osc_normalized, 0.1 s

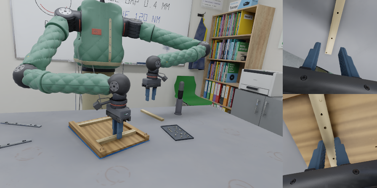R 807 -10 29, 0 1 -100, -93 -37 0, 20. L 526 244 101, 0 0 -100, 35 -94 0, 38. Camera 1452 -152 362, -91 33 -23, 33 94 7

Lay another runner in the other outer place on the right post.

[0.000, 0.009, -0.008, 0.000, 0.000, 0.000, 1.00, 0.000, 0.000, 0.000, 0.000, 0.000, 0.000, 0.31]
